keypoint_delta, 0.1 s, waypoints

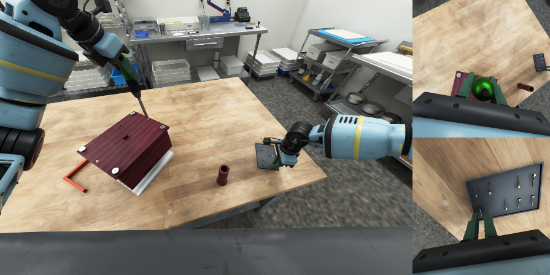R 321 562 312, 0 100 0, 13 0 99, 13. L -238 204 431, 21 90 38, 87 0 -49, 32. Base. Camera 1350, 0 77 64, 100 0 0

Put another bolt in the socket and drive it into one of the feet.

R500499500 L501503499470501516527501485 B500499500
